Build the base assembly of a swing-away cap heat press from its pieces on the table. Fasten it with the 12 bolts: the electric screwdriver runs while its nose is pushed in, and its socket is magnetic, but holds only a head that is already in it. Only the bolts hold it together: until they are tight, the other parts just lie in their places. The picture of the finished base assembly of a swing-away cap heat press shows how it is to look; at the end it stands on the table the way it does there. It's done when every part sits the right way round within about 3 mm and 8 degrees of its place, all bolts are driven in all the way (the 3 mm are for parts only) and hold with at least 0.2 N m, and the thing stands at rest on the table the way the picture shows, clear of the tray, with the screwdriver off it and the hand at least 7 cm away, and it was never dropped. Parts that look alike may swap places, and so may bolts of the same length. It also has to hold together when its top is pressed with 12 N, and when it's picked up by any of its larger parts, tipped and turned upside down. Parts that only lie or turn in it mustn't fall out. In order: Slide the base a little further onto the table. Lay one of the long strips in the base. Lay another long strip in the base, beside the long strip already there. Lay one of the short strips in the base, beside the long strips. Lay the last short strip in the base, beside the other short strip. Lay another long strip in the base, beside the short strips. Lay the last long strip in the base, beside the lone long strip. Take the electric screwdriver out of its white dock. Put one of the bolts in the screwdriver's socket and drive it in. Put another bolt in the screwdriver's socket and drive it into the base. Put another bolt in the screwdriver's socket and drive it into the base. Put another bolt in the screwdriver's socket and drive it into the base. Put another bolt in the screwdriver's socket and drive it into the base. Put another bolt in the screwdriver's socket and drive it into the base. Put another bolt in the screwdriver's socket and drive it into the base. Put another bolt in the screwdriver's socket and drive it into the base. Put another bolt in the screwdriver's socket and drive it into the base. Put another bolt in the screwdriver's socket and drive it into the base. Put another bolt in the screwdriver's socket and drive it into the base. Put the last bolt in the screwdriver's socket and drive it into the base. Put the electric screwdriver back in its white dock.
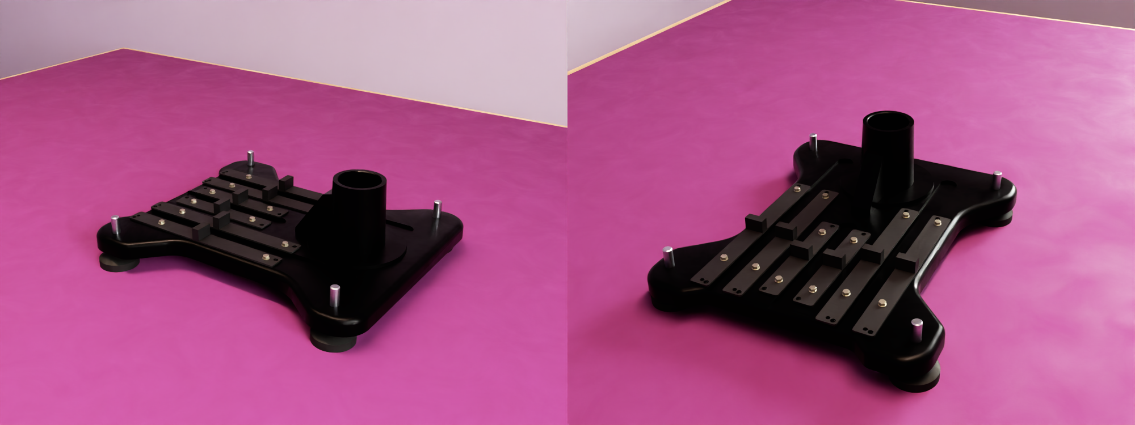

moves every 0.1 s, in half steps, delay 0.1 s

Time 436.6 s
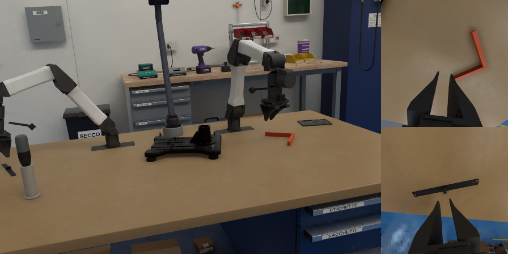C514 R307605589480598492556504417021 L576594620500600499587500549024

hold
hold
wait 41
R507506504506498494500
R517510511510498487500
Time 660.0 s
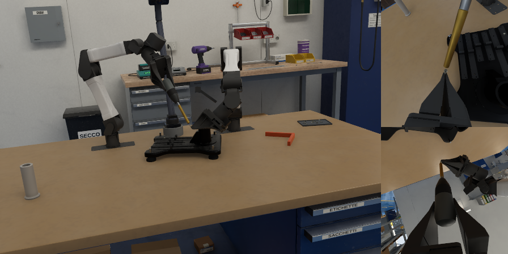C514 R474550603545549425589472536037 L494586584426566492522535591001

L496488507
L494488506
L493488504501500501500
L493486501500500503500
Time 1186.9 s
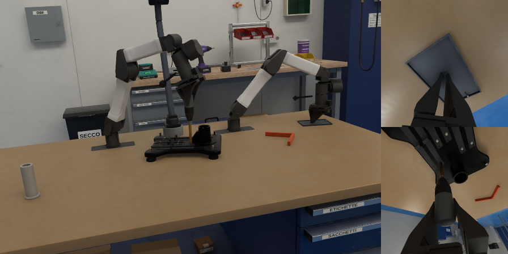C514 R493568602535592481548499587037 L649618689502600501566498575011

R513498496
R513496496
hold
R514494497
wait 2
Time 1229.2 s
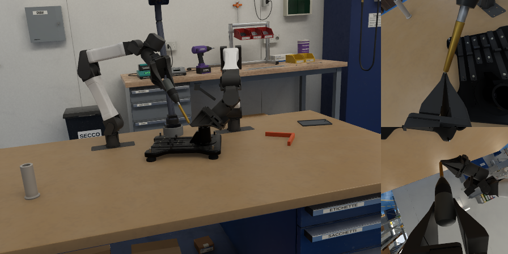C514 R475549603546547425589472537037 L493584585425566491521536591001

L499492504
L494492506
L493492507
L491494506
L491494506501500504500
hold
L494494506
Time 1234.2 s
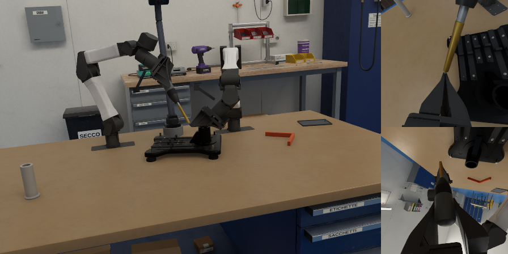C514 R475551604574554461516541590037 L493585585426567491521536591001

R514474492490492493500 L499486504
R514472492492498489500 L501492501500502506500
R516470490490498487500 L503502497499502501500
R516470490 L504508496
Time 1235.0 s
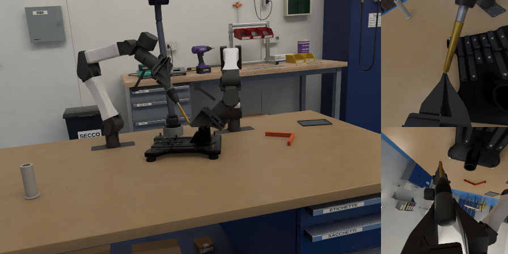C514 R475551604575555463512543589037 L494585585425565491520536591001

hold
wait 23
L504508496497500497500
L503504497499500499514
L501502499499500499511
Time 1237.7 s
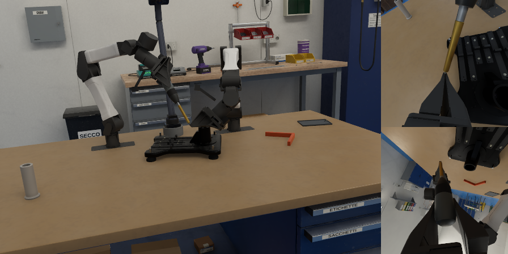C514 R475551604575555463512543589037 L494585585425565491520536591013

hold
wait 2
L504502501500502500500
L507502501
L510502501
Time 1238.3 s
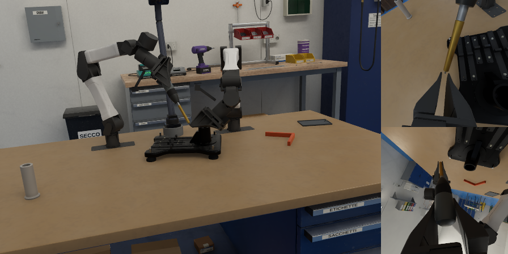C514 R475551604575555463512543589037 L494585585425565491520536591012

L511502500501502501500
L513504499
L514504494
L511504497
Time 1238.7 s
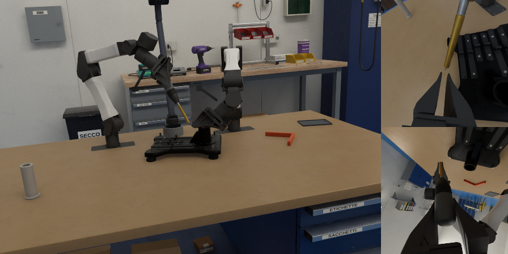C514 R475551604575555463512543589037 L496586584425566491520536591012

L507500499500502503500
hold
hold
hold
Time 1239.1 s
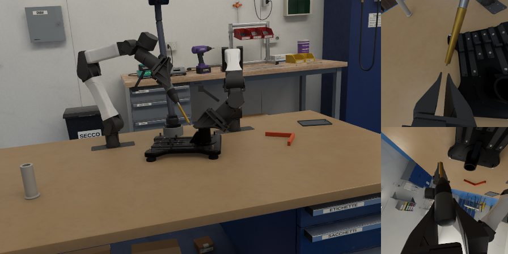C514 R475551604575555463512543589037 L497586583425566491520536591012

hold
hold
hold
hold
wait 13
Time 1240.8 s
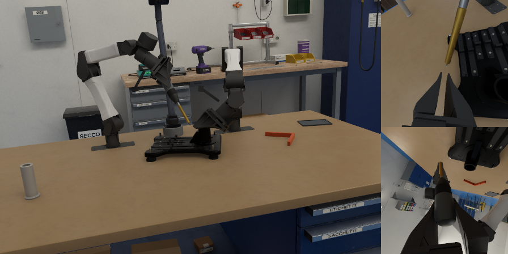C514 R475551604575555463512543589037 L497586583425566491520536591012

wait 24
R511478492496502490500 L503504500499502501500
R500494494507512496500 L511514492494502500500
R487508493523522503500 L530526482490502496500
R473520493540536509500 L554538469486498489500
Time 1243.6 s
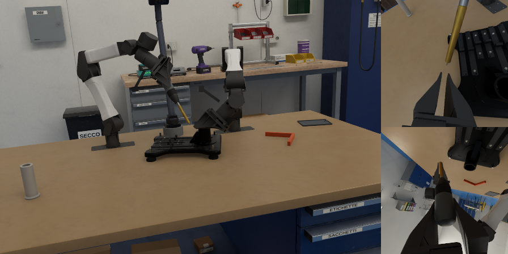C514 R475551604573557463514541590037 L498587583425566490520536591012

R462528490548548515500 L581542460482494481500
R453532493555556519500 L609538454479490476500
R451534495556560520500 L628532453479488473500
R446530497555562522500 L638528454480486472500
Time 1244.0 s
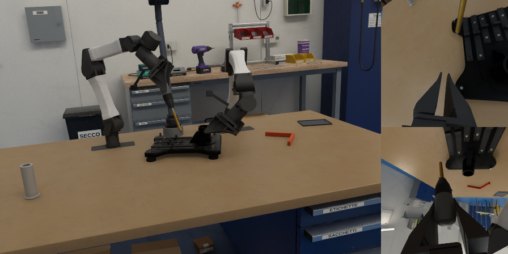C514 R470555602560571463532521592037 L512592576431570481518542589012

R445526498554564523500 L642528461483488472500
R446522497549564522500 L644530473486488472500
R453518495544560519500 L644534481489488472500
R463516491537552514500 L642534490490488473500
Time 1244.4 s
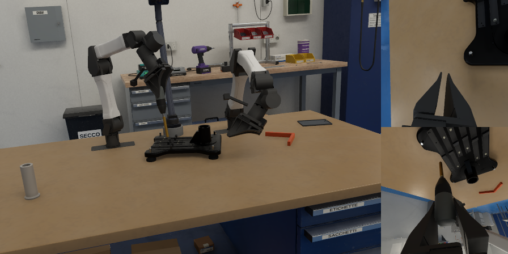C514 R463559600541585468555505583037 L533594570442575469515547587012

R477516486525540509500 L639534495492488472500
R493524482514526503500 L640536502492488472500
R500528483506514497500 L641536507493488470503
R502526487501504499500 L644534512495488472500
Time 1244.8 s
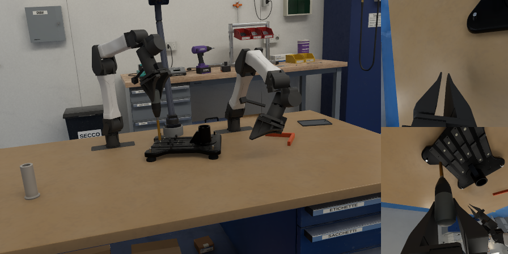C514 R460563598531591472568500573037 L554598570454580462513549586015

R504516490 L647530515493488470496
R509502492 L650524521496490470500
L647522527496490470500
L644522535499490470500
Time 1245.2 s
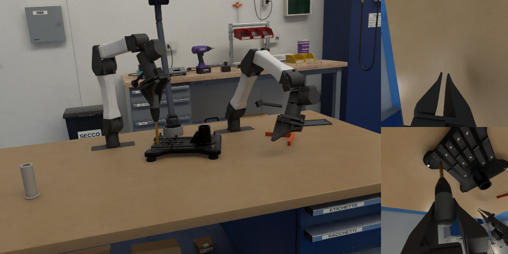C514 R459566598530591472569500573037 L576601572467584456511550586011

L638524546503490472500
L633524552504490473500
L630524558507490473500
L625524562507490473500
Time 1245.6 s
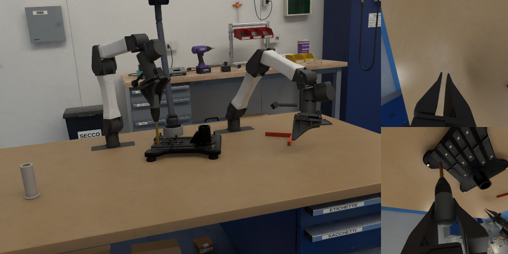C514 R459565598530591472569500573037 L599604579483587454510548587011

L624522569509492475500
L624520574510492476500
L621518580510492476500
L614518587513492476500
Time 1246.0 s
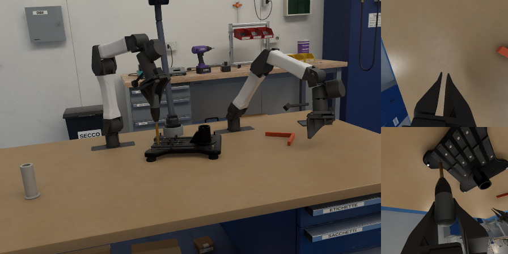C514 R459565598530591472569500573037 L615606588494589455509545589011

L608518596514490477500
L608516601516490479500
L608514607517490480500
L605516613517492480500
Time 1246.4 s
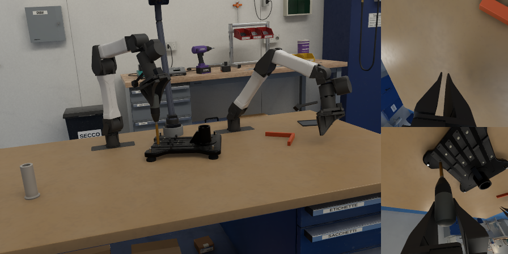C514 R459565598530591472569500573037 L632607601506591460506540592011

L597518618519492482500
L587518619519492485500
L581518619520492486500
L577518618520492486500
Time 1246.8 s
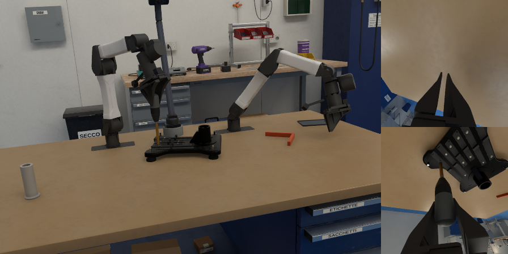C514 R459565598530591472569500573037 L648609620517593468502532595011

L573516622521492487500
L568514626521492487500
L565510632523492489500
L557510635523494489500
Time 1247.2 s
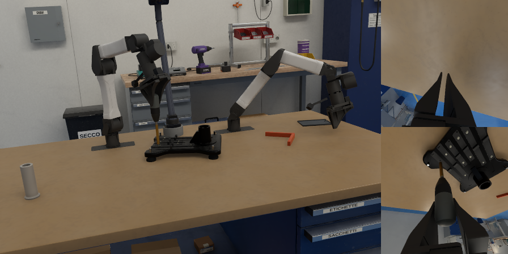C514 R459565598530591472569500573037 L659611638525594477497524597011

L550506639523494492500
L543504643524492493500
L539504645523492495500
L531506646524492496500
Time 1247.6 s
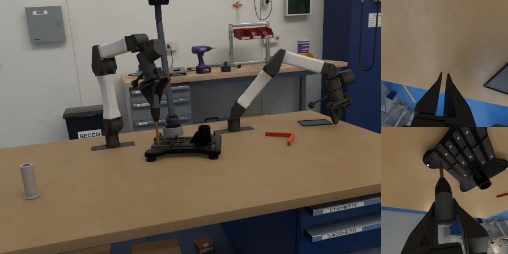C514 R459565598530591472569500573037 L666610656530594486493517598011

L524510644524492499500
L519510642524492499500
L515508637523492500500
L510504627520492500500
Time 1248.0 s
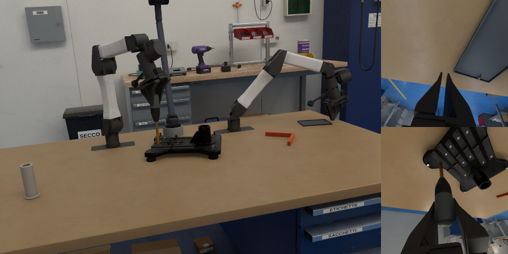C514 R459565598530591472569500573037 L670611677532595497486507599011

L508504610517492500500
L505510588513494499500
L502516565508494500500
L500516540
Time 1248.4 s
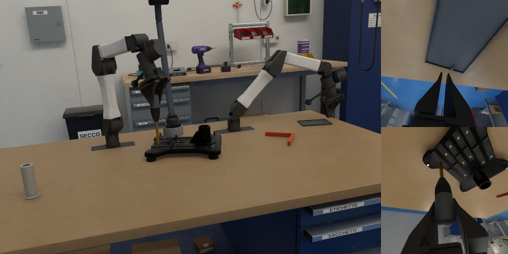C514 R459565598530591472569500573037 L671612692533594505481501598011

L501516521503498500500
hold
hold
hold
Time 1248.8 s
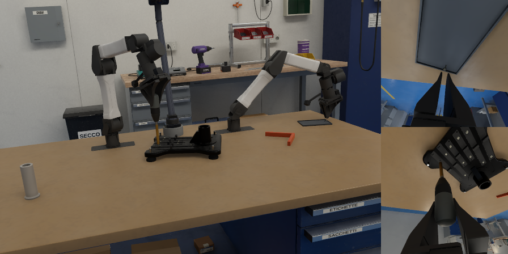C514 R459566598530591472569500573037 L670613694533594506480501598011

hold
hold
hold
hold
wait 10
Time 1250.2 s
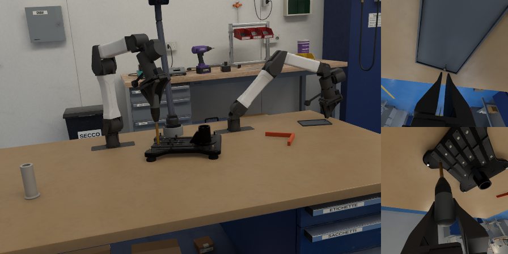C514 R459566598530591472569500573037 L670613694533594506480501598011

hold
hold
hold
hold
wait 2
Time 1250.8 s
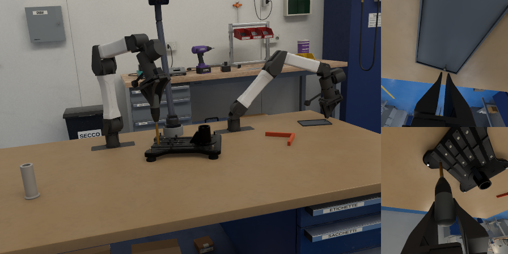C514 R459566598530591472569499573037 L670613694533594506480501598011

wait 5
R510496493
R509498492496500496500
R510500490
R509502489
R507502490
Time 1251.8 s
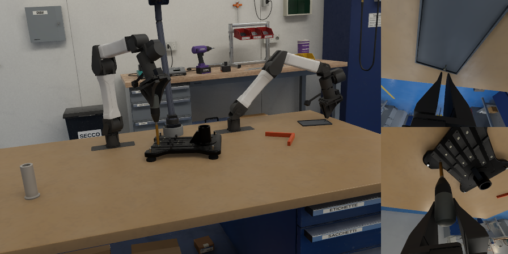C514 R459566598530591472569500573037 L670613694533594506480501598011

R507504490497500497500
R509502492
R510500493
R510502493
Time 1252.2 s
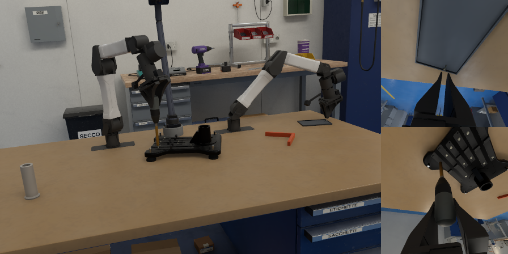C514 R459567597529592473569500572037 L670613694533594506480501598011

hold
hold
R511496492
hold
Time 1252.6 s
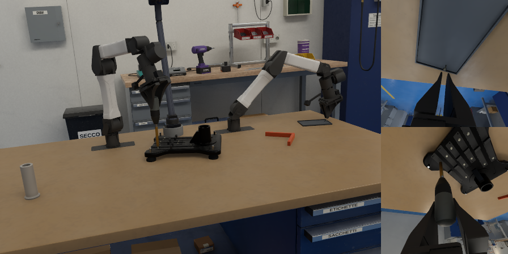C514 R459568598529592473569500573037 L670613694533594506480501598011

R511496492
hold
R511498492
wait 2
R510498490
hold
R511496492496500493500
R511496492
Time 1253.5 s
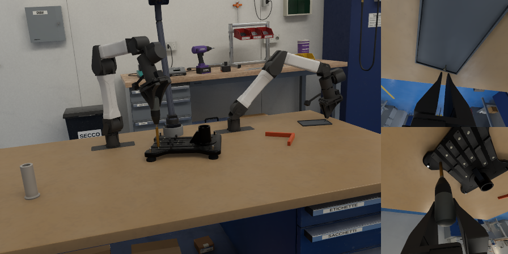C514 R459568597529592473569500573037 L670613694533594506480501598011

R511496492
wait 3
R514494492
hold
hold
R514492489
hold
hold
R516492490
R516494490493498493500
hold
hold
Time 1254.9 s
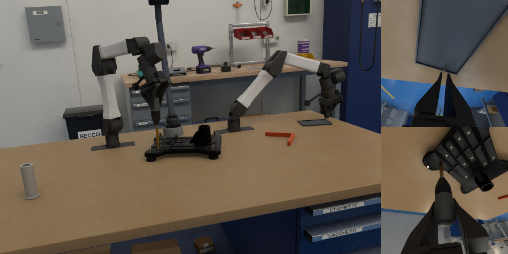C514 R459569597529592473569500573037 L670613694533594506480501598011

hold
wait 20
R513494490
R510498493497500494500
R507502496
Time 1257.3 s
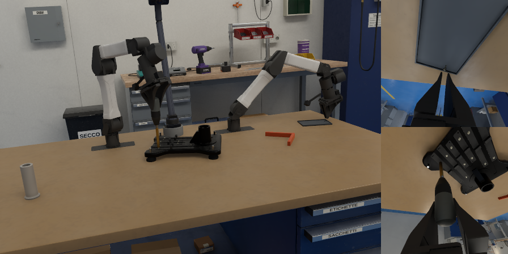C514 R459569597529592473569500573037 L670613694532594506480501598011

R504506496497500497500
R503510500499498499500
R501516501500498500500
R499516501
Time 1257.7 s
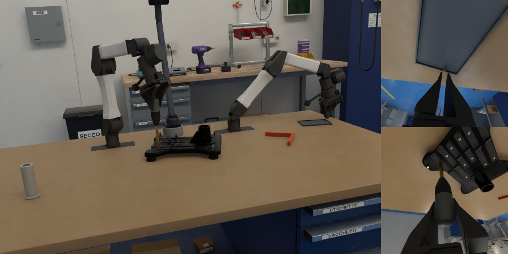C514 R459570598529592473569500573037 L670613694532594506480501598011

R496516504501498501500
R496514504
hold
R499514501504498504500
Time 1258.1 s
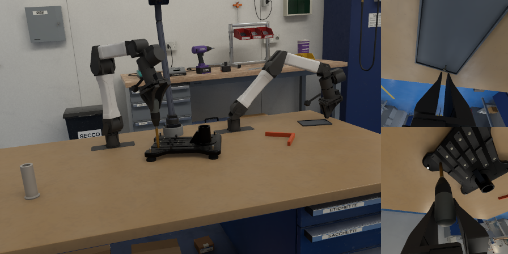C514 R459571598530591472569500573037 L670613694532594506480501598011

hold
hold
hold
R499512504
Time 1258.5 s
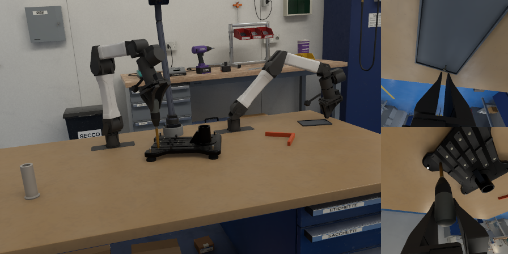C514 R459571598530591472569500573037 L670613694532594506480501598011

hold
hold
hold
hold
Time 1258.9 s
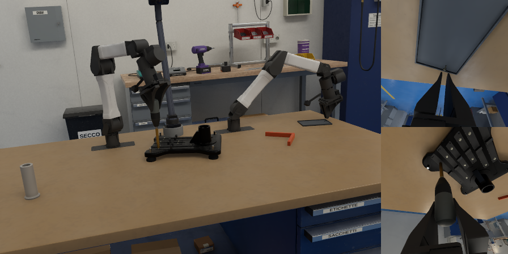C514 R459571598530591472569500573037 L670613694532594506480501598011

hold
hold
hold
hold
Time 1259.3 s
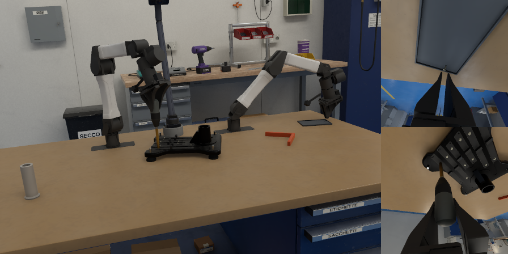C514 R459571598530591472568500573037 L670613694532594506480501598011

hold
hold
hold
hold
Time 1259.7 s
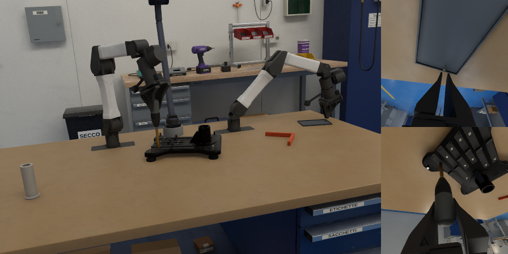C514 R459571598530591473568500573037 L670613694532594506480501598011

hold
hold
hold
hold
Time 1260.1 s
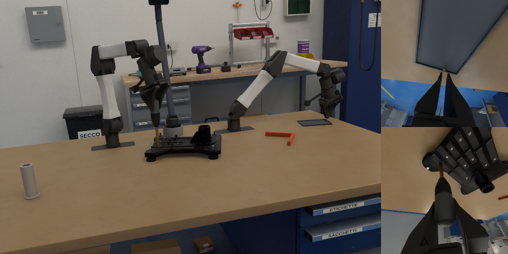C514 R459571598530591473568500573037 L670613694532594506480501598011

hold
hold
hold
hold
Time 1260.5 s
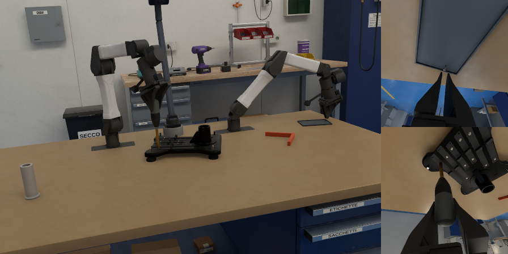C514 R459571598530591473568500573037 L670613694532594506480501598011

hold
hold
hold
hold
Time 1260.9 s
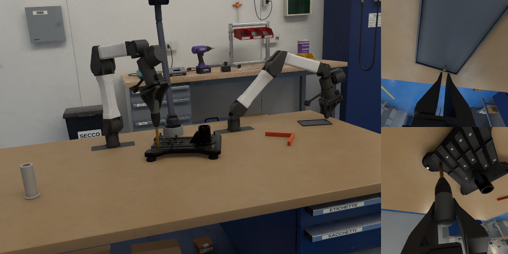C514 R459571598530591473567500574037 L670613694532594506480501598011

hold
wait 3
R496496499501506501500
R494476494497510500500
R509454480484522493500
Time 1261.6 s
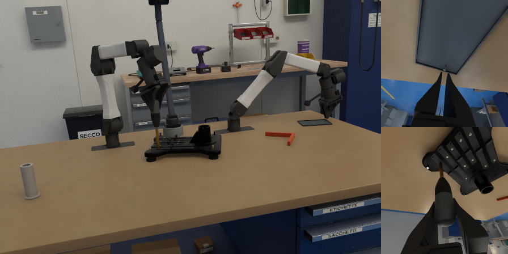C514 R459571598530591473567500574037 L670613694532594506480501598011

R530434465468538481500
R548424455454552467500
R564420454444560451500
R570418460441564440500
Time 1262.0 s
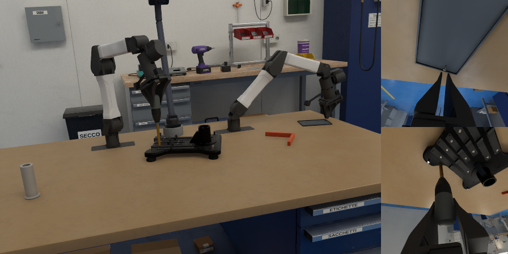C514 R462564596531586460576503565037 L670613694532594506480501598011

R570418468445562430500
R565414478451558425500
R562408486455554420500
R555410493462546422500
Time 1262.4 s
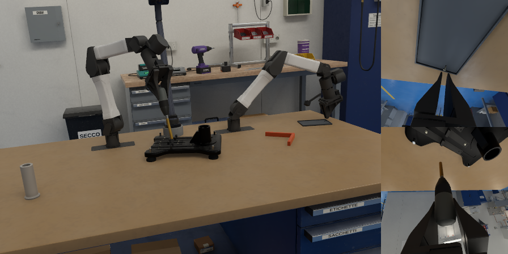C514 R470556597539564434589493545037 L670613694532594506480501598011

R548414500472538426500
R537428506479530436500
R530442513489520449500
R523462514495510463500
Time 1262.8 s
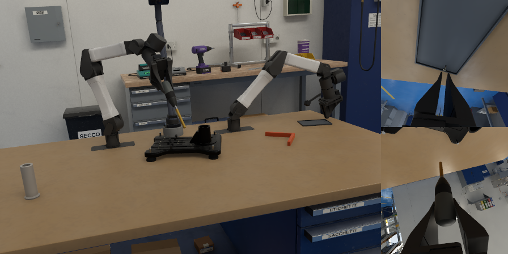C514 R474550600544549425590477537037 L670613694532594506480501598011

R515478513499504479500
R511484506500502486500
hold
R509484497
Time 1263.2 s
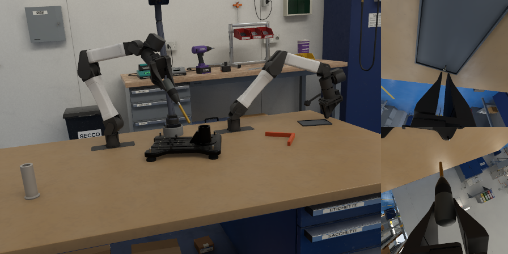C514 R475550603546547425589471537037 L670613694532594506480501598011

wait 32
L504502499
L506502494500502497500
L507504493
L509508494
